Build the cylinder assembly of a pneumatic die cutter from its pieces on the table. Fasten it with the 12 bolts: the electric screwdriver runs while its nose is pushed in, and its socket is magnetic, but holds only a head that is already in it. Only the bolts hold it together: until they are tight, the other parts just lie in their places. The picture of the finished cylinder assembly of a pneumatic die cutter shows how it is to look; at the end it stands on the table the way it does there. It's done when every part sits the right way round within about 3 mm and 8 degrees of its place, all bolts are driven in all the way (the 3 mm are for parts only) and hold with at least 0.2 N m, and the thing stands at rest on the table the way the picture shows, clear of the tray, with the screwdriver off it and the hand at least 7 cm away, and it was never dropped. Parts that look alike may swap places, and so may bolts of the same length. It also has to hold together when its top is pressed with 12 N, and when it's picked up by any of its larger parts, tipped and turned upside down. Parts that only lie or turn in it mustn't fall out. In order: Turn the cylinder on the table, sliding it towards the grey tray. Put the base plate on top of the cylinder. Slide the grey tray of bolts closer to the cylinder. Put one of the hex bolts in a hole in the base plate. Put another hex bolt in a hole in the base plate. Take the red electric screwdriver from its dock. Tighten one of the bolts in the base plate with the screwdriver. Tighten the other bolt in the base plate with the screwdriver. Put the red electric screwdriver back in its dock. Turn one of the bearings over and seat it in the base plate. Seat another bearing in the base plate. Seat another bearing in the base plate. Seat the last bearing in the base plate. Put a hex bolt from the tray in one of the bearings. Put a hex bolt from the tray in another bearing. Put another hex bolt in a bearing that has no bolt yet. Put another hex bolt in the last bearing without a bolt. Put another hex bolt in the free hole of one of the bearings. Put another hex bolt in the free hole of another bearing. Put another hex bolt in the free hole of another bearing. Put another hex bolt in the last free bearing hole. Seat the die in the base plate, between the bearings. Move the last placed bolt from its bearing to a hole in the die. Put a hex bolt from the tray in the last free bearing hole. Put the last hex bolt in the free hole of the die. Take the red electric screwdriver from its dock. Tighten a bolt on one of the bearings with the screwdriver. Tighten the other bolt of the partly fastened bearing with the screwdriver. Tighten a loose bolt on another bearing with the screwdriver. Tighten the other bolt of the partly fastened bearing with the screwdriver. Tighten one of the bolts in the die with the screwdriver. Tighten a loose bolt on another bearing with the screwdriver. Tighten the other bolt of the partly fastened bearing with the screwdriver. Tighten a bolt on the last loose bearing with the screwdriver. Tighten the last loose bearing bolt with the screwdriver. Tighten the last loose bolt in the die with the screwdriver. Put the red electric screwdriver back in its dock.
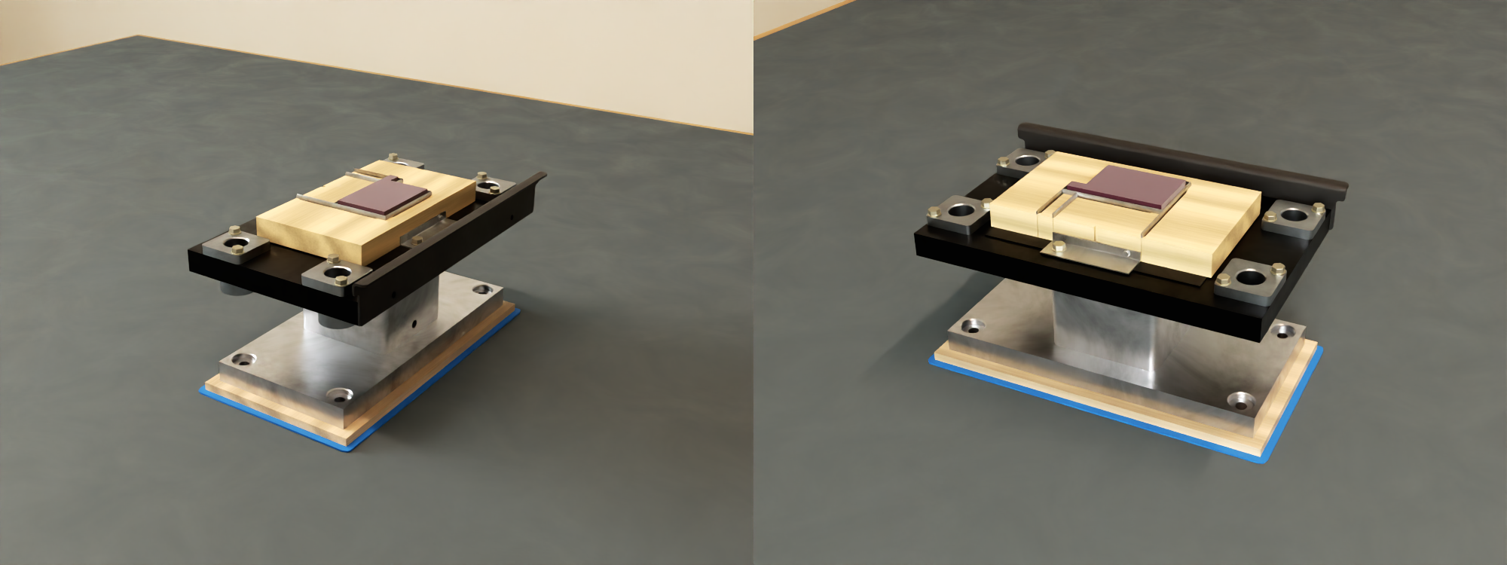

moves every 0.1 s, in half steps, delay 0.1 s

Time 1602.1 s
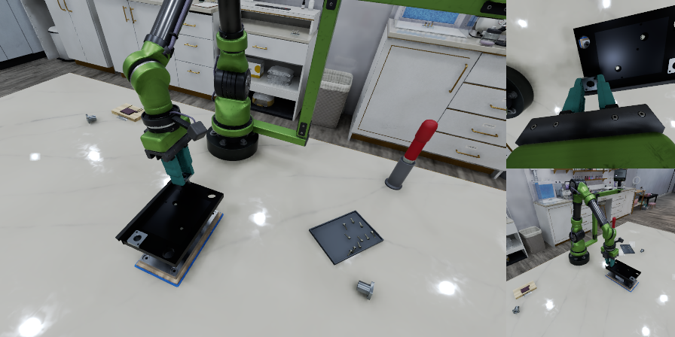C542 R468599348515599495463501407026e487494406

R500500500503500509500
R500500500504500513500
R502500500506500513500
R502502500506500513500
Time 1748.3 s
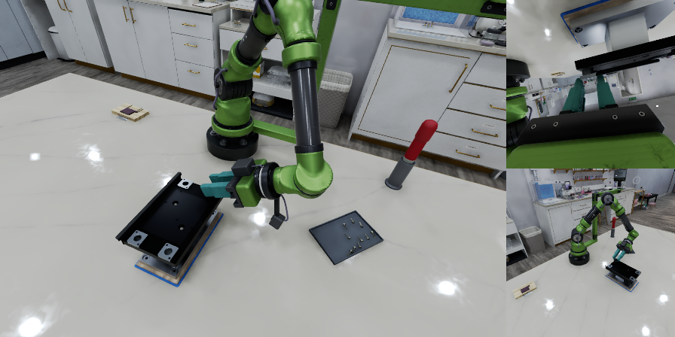C542 R483598342417545532462494408025e515512372

hold
hold
R500500500
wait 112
R498500502499500496500
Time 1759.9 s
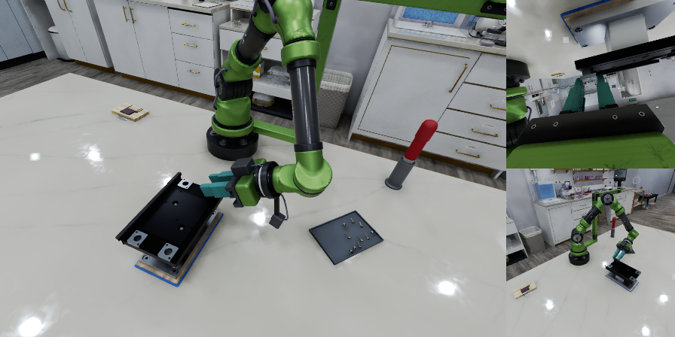C542 R482598342417547531462494408025e514512372

R498498502495500491500
R498498502495500491500
hold
R500502500
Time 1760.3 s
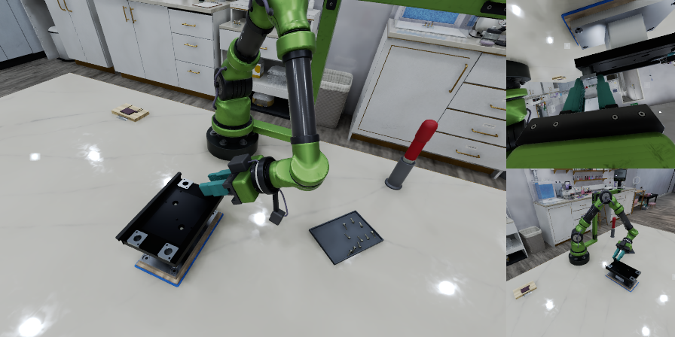C542 R482598342420552530462494408025e512510374

R500504500
R500506500
R500510498
R500512498
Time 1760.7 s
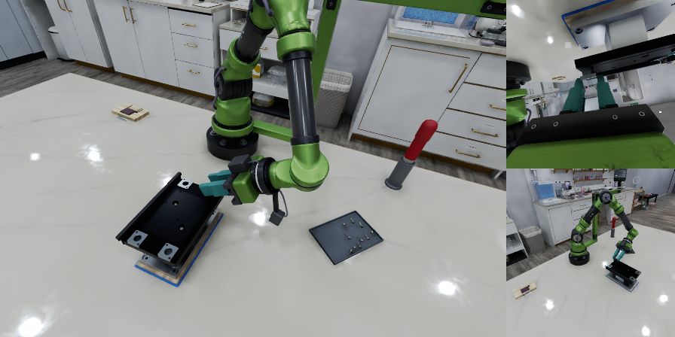C542 R482598342419551530462494408025e512510374

R498500500
hold
hold
hold
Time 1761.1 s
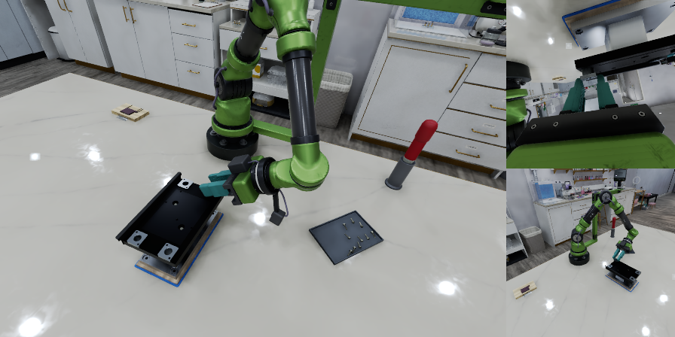C542 R482598342420552530462494408025e512510374

hold
hold
hold
hold
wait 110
